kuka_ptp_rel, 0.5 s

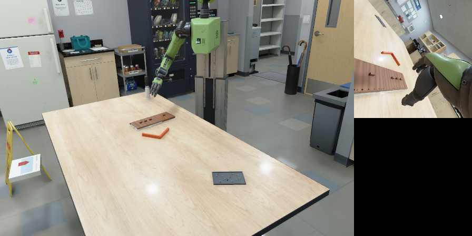R joints -34 36 123 -21 9, 390 -265 161, 53 -16 -83, 80 42 43, 83, tips 15 -2 124, 21 96 126, 4 96 125, -12 97 122. Torso joints 801. Base. Camera 2000 714 778, -82 -41 -40, -43 90 -4

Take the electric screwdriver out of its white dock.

PTP_REL {A1 -0.05, A2 -0.26, A3 -0.03, A4 0.71, A5 -0.41}
GRIP(83.7)
SET_base({forward 0.0, left 0.0, turn_left -17.66})
